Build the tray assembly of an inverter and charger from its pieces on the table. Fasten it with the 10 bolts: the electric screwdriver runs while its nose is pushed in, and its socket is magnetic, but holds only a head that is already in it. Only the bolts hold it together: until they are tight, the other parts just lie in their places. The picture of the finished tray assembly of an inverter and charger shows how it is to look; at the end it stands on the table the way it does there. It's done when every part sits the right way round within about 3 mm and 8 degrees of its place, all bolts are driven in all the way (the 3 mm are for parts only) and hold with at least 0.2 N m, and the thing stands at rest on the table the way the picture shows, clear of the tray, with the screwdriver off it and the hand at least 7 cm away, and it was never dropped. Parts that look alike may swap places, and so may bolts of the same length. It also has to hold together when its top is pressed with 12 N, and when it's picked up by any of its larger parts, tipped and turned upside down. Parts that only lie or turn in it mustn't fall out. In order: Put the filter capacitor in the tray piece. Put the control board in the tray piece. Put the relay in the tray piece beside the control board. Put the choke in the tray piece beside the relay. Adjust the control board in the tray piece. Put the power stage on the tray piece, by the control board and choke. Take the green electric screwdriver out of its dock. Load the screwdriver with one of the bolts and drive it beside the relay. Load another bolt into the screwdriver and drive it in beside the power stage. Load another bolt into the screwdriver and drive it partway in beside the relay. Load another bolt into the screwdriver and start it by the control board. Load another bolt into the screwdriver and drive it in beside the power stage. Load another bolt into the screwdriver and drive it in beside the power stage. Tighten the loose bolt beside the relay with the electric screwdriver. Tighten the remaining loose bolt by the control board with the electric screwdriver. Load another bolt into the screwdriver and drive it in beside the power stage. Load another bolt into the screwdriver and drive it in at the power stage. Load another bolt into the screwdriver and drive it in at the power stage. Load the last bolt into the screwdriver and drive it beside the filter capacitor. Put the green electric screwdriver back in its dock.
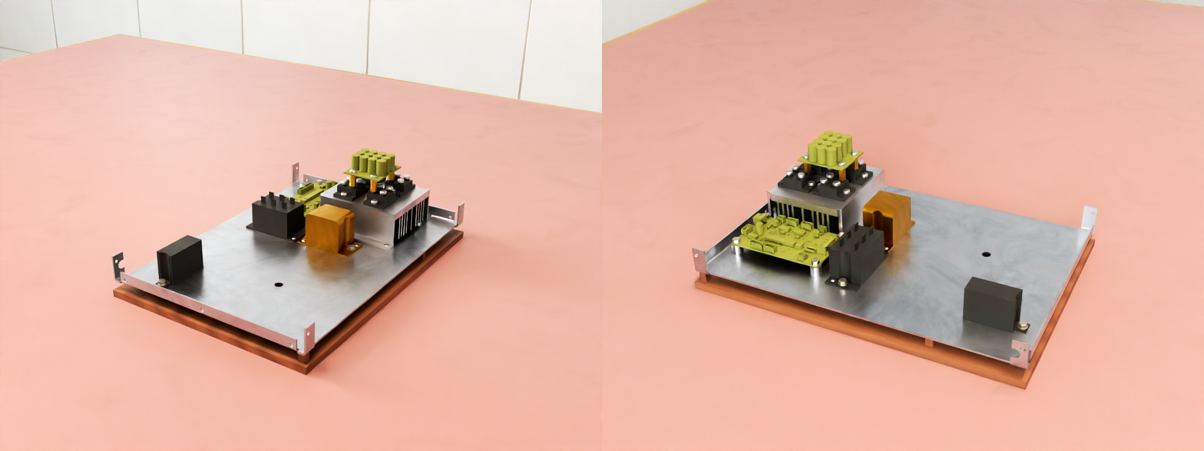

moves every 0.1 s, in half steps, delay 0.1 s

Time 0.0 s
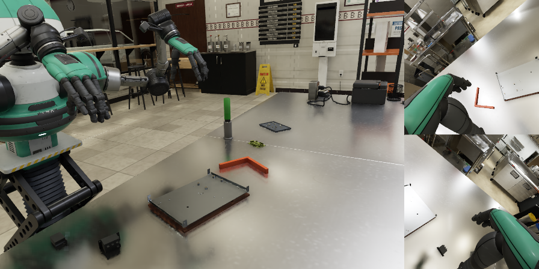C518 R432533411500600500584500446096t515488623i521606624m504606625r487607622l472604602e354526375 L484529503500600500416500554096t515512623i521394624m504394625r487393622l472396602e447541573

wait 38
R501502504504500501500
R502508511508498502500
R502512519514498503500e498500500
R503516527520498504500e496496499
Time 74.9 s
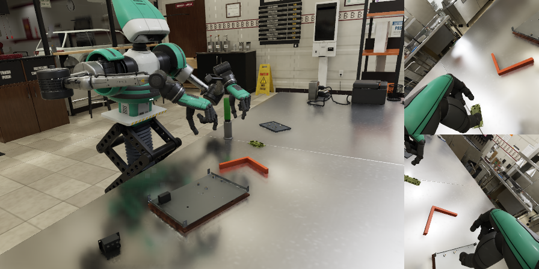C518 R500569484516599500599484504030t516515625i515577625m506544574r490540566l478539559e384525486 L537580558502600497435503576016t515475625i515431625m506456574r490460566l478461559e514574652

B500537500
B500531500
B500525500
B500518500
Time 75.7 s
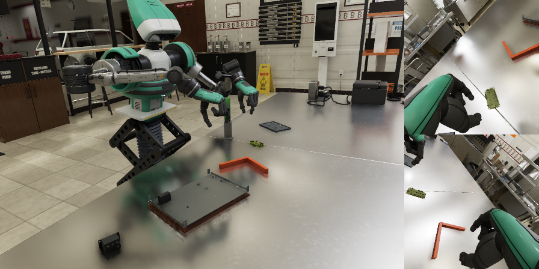C518 R509569498516599500599484504030t516515625i515577625m506544574r490540566l478539559e393525500 L546580572502600497435503576016t515475625i515431625m506456574r490460566l478461559e523574666

hold
hold
hold
hold
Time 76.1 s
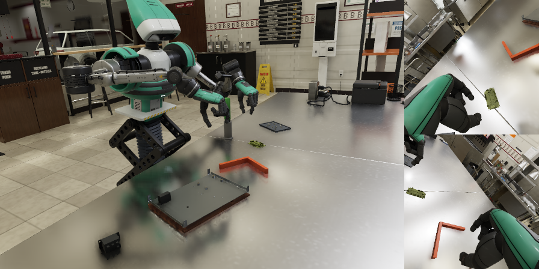C518 R509569498517599500599483504030t516515625i515577625m506544574r490540566l478539559e393525500 L546580572502600497435503576016t515475625i515431625m506456574r490460566l478461559e523574666

hold
hold
hold
hold
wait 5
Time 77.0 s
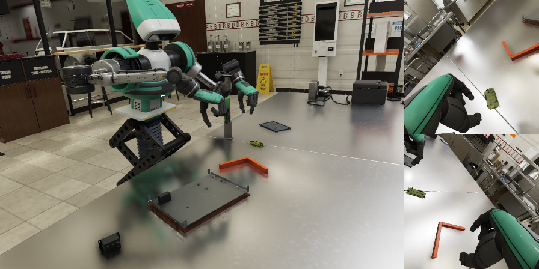C518 R509569498517599501599483504030t516515625i515577625m506544574r490540566l478539559e393525500 L546580572502600497435503576016t515475625i515431625m506456574r490460566l478461559e523574666

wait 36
L500502500t500502500i500498500
L503506496500502502500t501500500i500501500
L506516493499506504500t500505500i500495500
L511524488496510507500t500503500i500496500
L513530484496512509500t500505500i500495500
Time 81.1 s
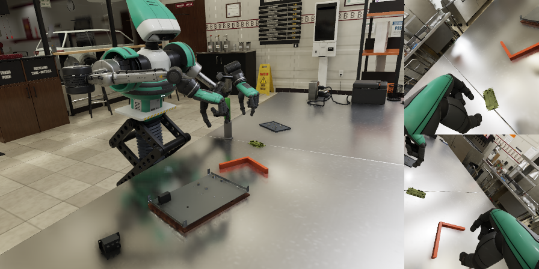C518 R509569498517599501599483504030t516515625i515577625m506544574r490540566l478539559e393525500 L547583570499600496438502578022t515478625i515427625m506456574r490460566l478461559e522575666

L516534483496514509500t500504500i500496500
L514538480494514509500t500505500i500496500
L514538480494514511500i500496500
L514538480494516511500t500504500i500497500
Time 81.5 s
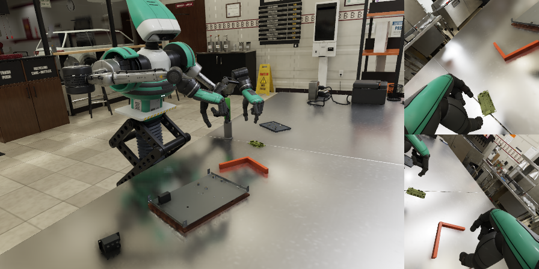C518 R509569498517599501599483504030t516515625i515577625m506544574r490540566l478539559e393525500 L550592566489599493447500585030t515484625i515422625m506456574r490460566l478461559e521576666

L516538481494516511500i500497500
L518542479492516511500t500505500i500496500
L521544478492516511500
L518540481492516511500t500504500i500496500
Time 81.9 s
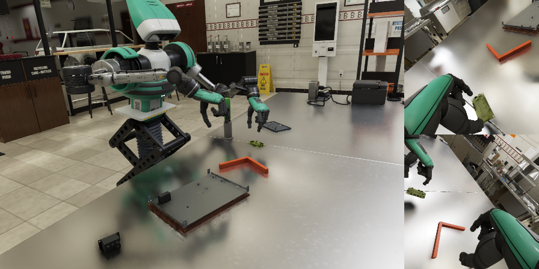C518 R509569498517599500599483504030t516515625i515577625m506544574r490540566l478539559e393525500 L554601561480598490458501591036t514489625i515418625m506456574r490460566l478461559e520577663

L513530484494512509500t500508500i500492500
L508518491495506505500t501513500i500487500
Lt501517500i500484500
hold
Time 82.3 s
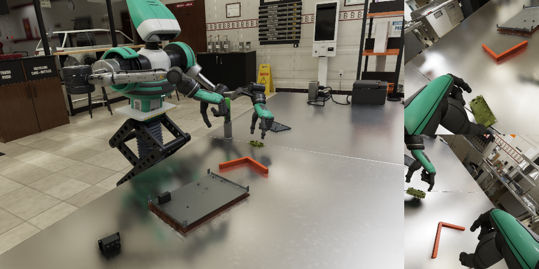C518 R509569498517599501599483504030t516515625i515577625m506544574r490540566l478539559e393525500 L555604560477596488462502592061t515505625i515400626m506456574r490460566l478461559e520577661

Li500495499
hold
L500500500
hold
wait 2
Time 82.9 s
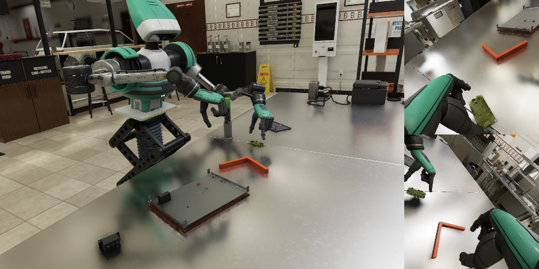C518 R509569498517599501599483504030t516515625i515577625m506544574r490540566l478539559e393525500 L555604560477597488462503592064t515508624i515402626m506456574r490460566l478461559e520577661

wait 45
L500500500
L498506500
L495514497
L491524496
L489528494500498500500
L491528496
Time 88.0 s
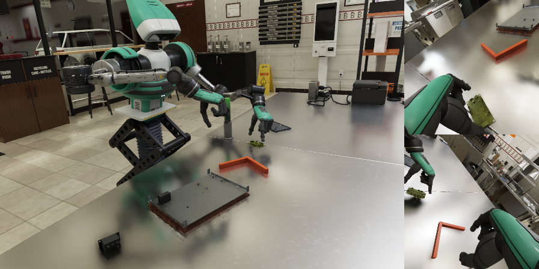C518 R509569498517599501599483504030t516515625i515577625m506544574r490540566l478539559e393525500 L553609559477596488461502592064t515508624i515402626m506456574r490460566l478461559e518579661

L494522499
L498514500
L500508500
L500504500
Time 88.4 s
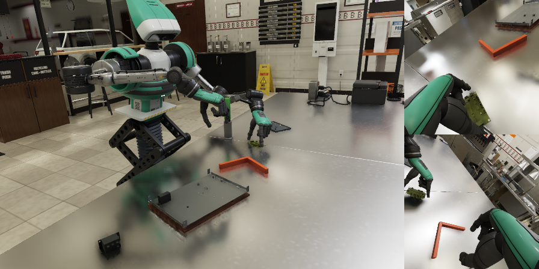C518 R509569498517599501599483504030t516515625i515577625m506544574r490540566l478539559e393525500 L553612558477597488461502592064t515508624i515402626m506456574r490460566l478461559e517580661

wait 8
L500500500
hold
L500502500
hold
hold
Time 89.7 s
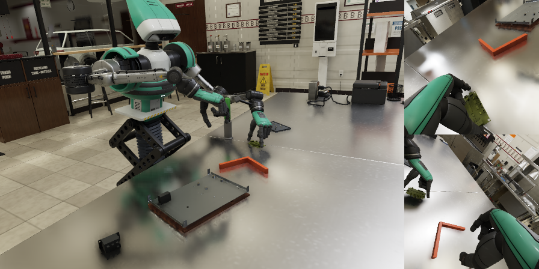C518 R509569498517599501599483504030t516515625i515577625m506544574r490540566l478539559e393525500 L553613558477597488461502592064t515508624i515402626m506456574r490460566l478461559e517580661

L500500502
L500502500
L500502500
hold
L500502500
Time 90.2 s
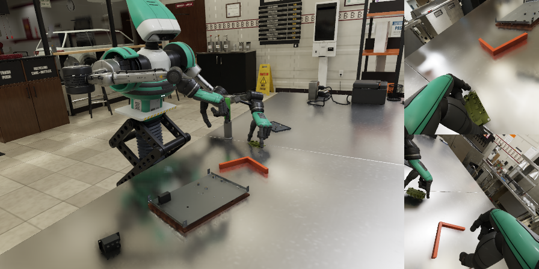C518 R509569498517599501599483504030t516515625i515577625m506544574r490540566l478539559e393525500 L553613558477597488461503592064t515508624i515402626m506456574r490460566l478461559e517580661

hold
hold
hold
Lt499500500
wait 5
L500498500
L500496500
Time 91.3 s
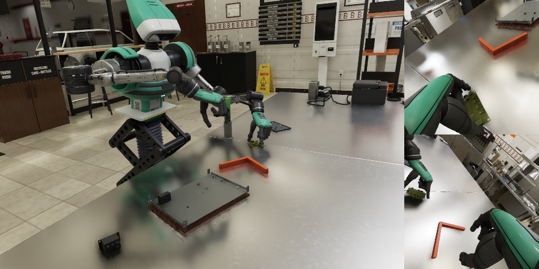C518 R509569498517599501599483504030t516515625i515577625m506544574r490540566l478539559e393525500 L553613558477597488461502592064t515508624i515402626m506456574r490460566l478461559e517580660

hold
Lt500497500i500499499
Lt500491500i500505499
Lt500488500i500507499
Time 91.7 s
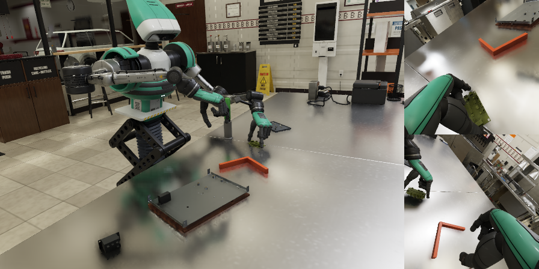C518 R509569498517599501599483504030t516515625i515577625m506544574r490540566l478539559e393525500 L553613558477597488461502592059t515504625i515404627m506456574r490460566l478461559e517580661

Lt500491500i500506499
Lt500495500
Lt500498500i500502500
Lt500494500i500507500m500500499r500500499l501500499
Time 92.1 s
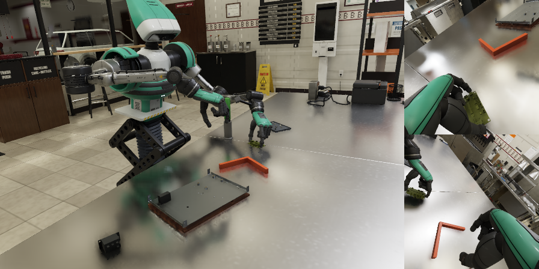C518 R509569498517599501599483504030t516515625i515577625m506544574r490540566l478539559e393525500 L553613558477597488461502592047t515496624i515411625m506456574r490460566l478461559e517580660

Lt500489500i500511500m500500497r500500497l501500497
Lt501487500i501512500
Lt500491500i501509500m500500497r500500497l501500497
Lt500494500i501506500m500500497r500500497l500500497
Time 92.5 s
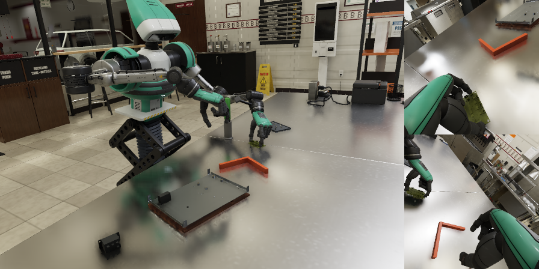C518 R509569498517599501599483504030t516515625i515577625m506544574r490540566l478539559e393525500 L553613558477597487461503592040t515491625i515417625m506456571r490460563l479461556e517580661

Lt500496500i500502500m500500497r500500497
L500504500502500500500t500497500m500500497r500499498l500499499
Lt500498500i500499500m500500499l500499500
Lt500499500m500500501r500499501l500499502
Lm500500502r500500502
Lt500499500i500499500m500500503r500500502l500500502
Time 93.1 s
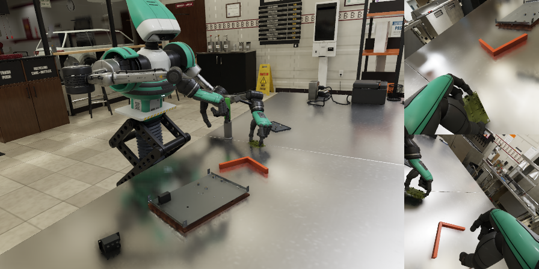C518 R509569498517599500599483504030t516515625i515577625m506544574r490540566l478539559e393525500 L553612558477597488461503592040t515492625i516417625m506456569r490459562l479460556e517580661

Lr500500502l500500502
Li499498500m500500502
Lr500500502
Lt500499500m500500501l500501501
Lm500500501
hold
Lm500500501
Lt499500500
hold
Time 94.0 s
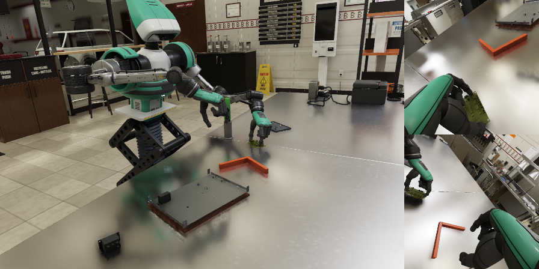C518 R509569498517599500599483504030t516515625i515577625m506544574r490540566l478539559e393525500 L553612558477597488461503592041t515492625i515417625m506456573r490459564l479461558e517580661

Lr500501501
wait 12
L500500500
L500492500
L500476500t500502500i500496500
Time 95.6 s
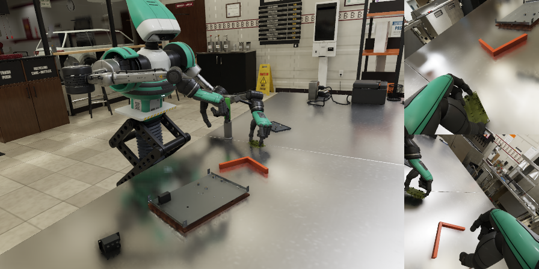C518 R509569498517599501599483504030t516515625i515577625m506544574r490540566l478539559e393525500 L553612558477597488461502592041t515492625i515416625m506456573r490460565l479461558e517580661

L500456498
L498438498m500500501r500500501l500500501
L498422500i500499500
L500514500i500499500m500500501l500500501
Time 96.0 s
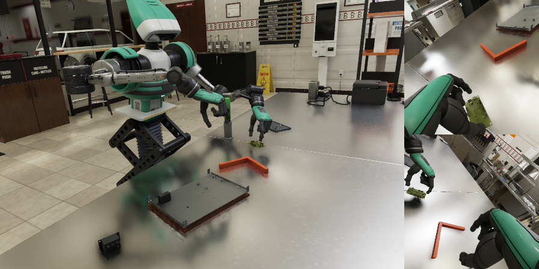C518 R509569498517599501599483504030t516515625i515577625m506544574r490540566l478539559e393525500 L553600558477597488461502592045t515494625i515413625m506456574r490460566l479461559e520577660

hold
hold
hold
hold
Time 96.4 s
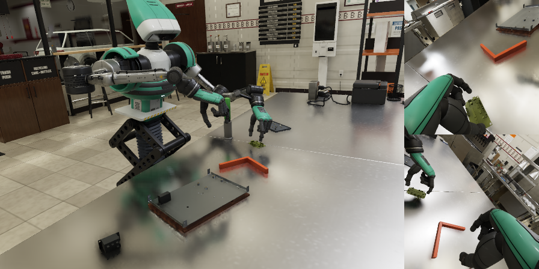C518 R509569498517599501599483504030t516515625i515577625m506544574r490540566l478539559e393525500 L553606558477597488461502592045t515494625i515412625m506456574r490460566l479461559e519578660

hold
hold
hold
hold
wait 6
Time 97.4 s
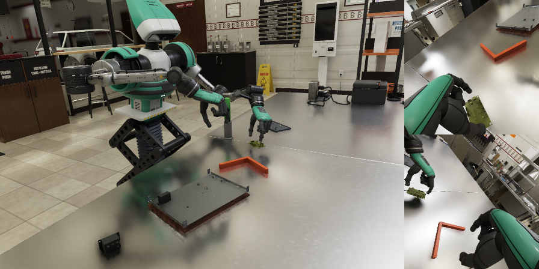C518 R509569498517599501599483504030t516515625i515577625m506544574r490540566l478539559e393525500 L553606558477597488461502592048t515496625i515410625m506456574r490460566l479461559e519578660

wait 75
Lt500501500i500499500
Lt500503500i500497500
L500502502t500501500i500499500
L502504502500502500500t500506500i500495500
L502508500500504500500t500506500i500494500
L502510500500504500500t500506500
L502512500500504500500t500508500i500492500
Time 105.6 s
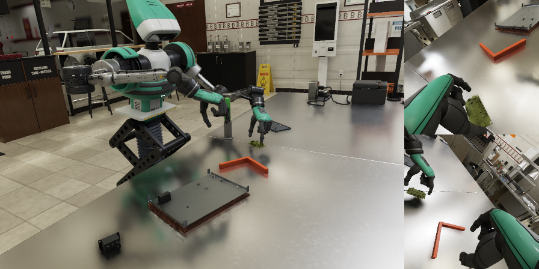C518 R509569498517599501599483504030t516515625i515577625m506544574r490540566l478539559e393525500 L553608558477597489463502593058t515503625i515404625m506456574r490460566l479461559e519578660

L502514500
L502518500
L500518500
L498514500
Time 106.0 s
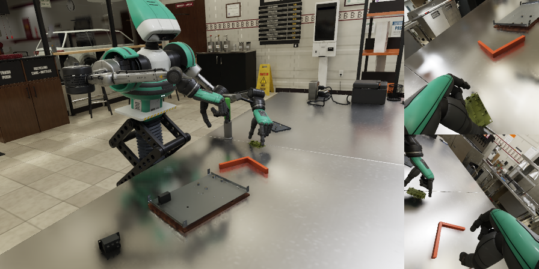C518 R509569498517599501599483504030t516515625i515577625m506544574r490540566l478539559e393525500 L553612558476597489464502593066t515508624i515398625m506456574r490460566l479461559e518579660

L498508500
hold
L500500500
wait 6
L500500500
hold
L498502500
L498502500
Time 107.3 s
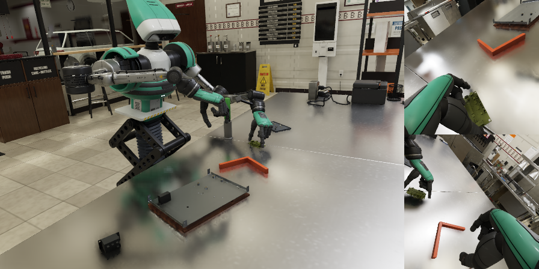C518 R509569498517599501599483504030t516515625i515577625m506544574r490540566l478539559e393525500 L553613558477597489464502593066t515508624i515398625m506456574r490460566l479461559e518579659

hold
L500502500
hold
L500502502
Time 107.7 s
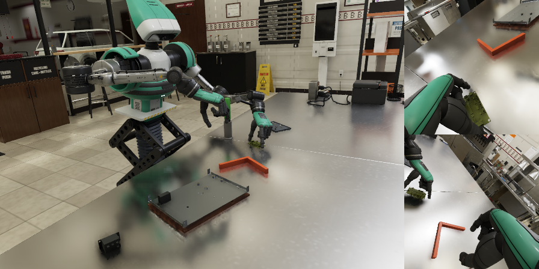C518 R509569498517599501599483504030t516515625i515577625m506544574r490540566l478539559e393525500 L553613558476597489464502593066t515508624i515398625m506456574r490460566l479461559e518579659

L500502502
hold
hold
L500502500
L500504500t500501500
hold
L500500500
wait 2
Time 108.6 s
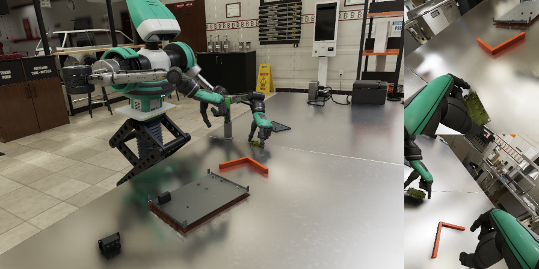C518 R509569498517599501599483504030t516515625i515577625m506544574r490540566l478539559e393525500 L553614558476597489464502593066t515508624i515398625m506456574r490460566l479461559e518579659

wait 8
Lt500499500
hold
hold
hold
Lt500500499
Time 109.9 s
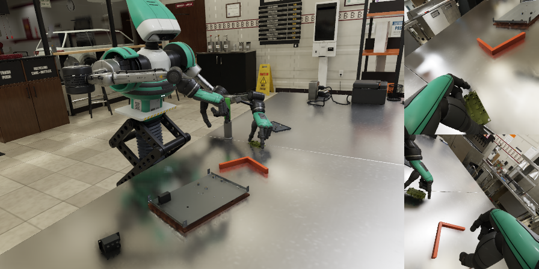C518 R509569498517599501599483504030t516515625i515577625m506544574r490540566l478539559e393525500 L553614558476597489464502593065t515508624i515398625m506456574r490460566l479461559e518579659

Lt501501499
Lt500500499
L500500500
hold
Lt499499501
Lt499498501
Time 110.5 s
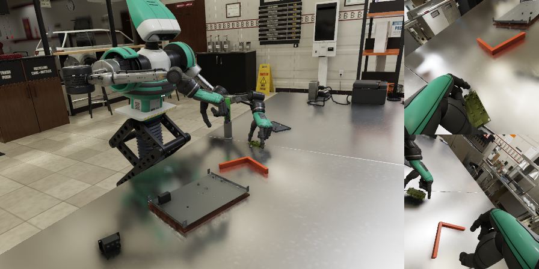C518 R509569498517599501599483504030t516515625i515577625m506544574r490540566l478539559e393525500 L553614558476597489464502593066t515509623i515398625m506456574r490460566l479461559e518579659

hold
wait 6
Lt499498501
hold
Lt499497501
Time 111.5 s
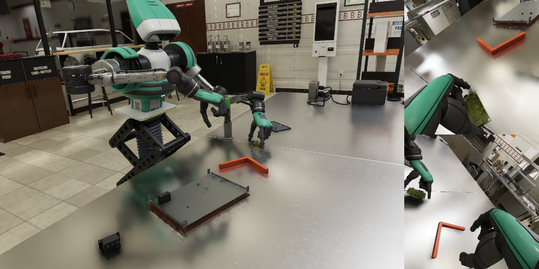C518 R509569498517599501599483504030t516515625i515577625m506544574r490540566l478539559e393525500 L553614558476597489464502593065t515508624i515398625m506456574r490460566l479461559e518579659

Lt500497500
hold
hold
hold
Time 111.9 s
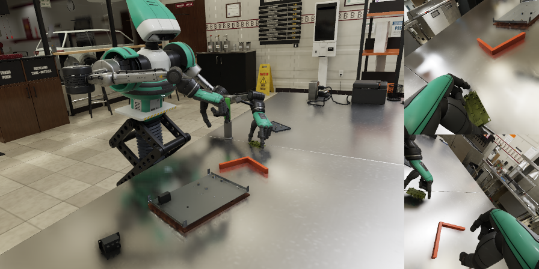C518 R509569498517599501599483504030t516515625i515577625m506544574r490540566l478539559e393525500 L553613558476597489464502593064t515507624i515398625m506456574r490460566l479461559e518579659

hold
Lt499497501
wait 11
L500500500
hold
Lt500496501i500505501
Lt500494501i500506501m500500499r500500499
Lt500490502i500510502m500500497r500500497l500500498
L500500500t500487502i500510502l501500497
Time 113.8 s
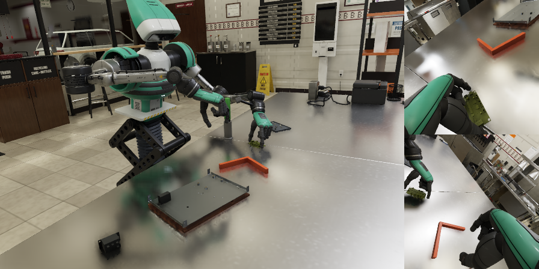C518 R509569498517599501599483504030t516515625i515577625m506544574r490540566l478539559e393525500 L553613558476597489464502593058t515504625i515405626m506456573r490460565l479461559e518579659

Lt500488501i500508501m500500497r500500497
Lm500500497r500500497l501500497
Li500502500m500500497r500500497
Lt499493500i500503500m500500497r500500497l500500498
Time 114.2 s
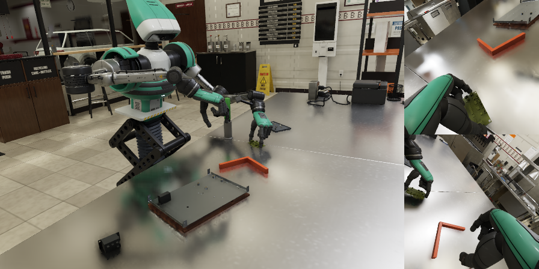C518 R509569498517599501599483504030t516515625i515577625m506544574r490540566l478539559e393525500 L553613558476597489464502593049t516498625i515412627m506456568r490460561l480461555e518579659

Lt499492500m500500497r500500497l500500498
Lm500500497l500500498
Lt499492500i500504500m500500497r500499498l500499498
Li501505500
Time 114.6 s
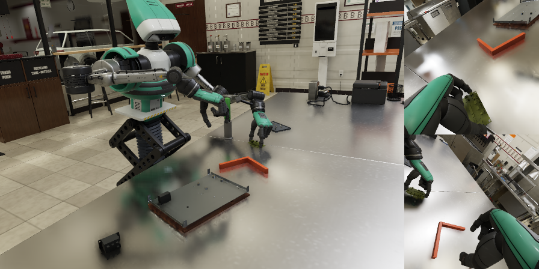C518 R509569498517599501599483504030t516515625i515577625m506544574r490540566l478539559e393525500 L553613558476597489464502593048t516497625i515412627m506456565r490460558l480461552e518579659

Lm500499498r500499499
Lt500491500r500499499l500499499
Li500505499
Lt500490500r499499499l499499499
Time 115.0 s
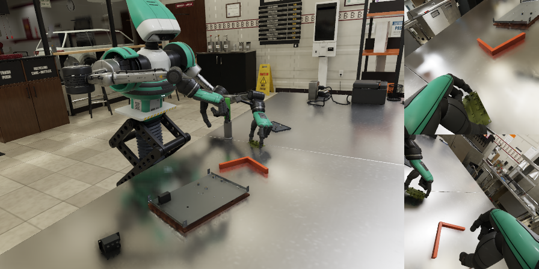C518 R509569498517599501599483504030t516515625i515577625m506544574r490540566l478539559e393525500 L553613558476597489464502593048t516497625i516413627m506455563r490459557l479459551e518579659

Lt500490500i500507500r499499499
Lt499488500i500509500
Lr500499499l500499500
hold
Lt500488500
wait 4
L500500498
L500498498t499488500
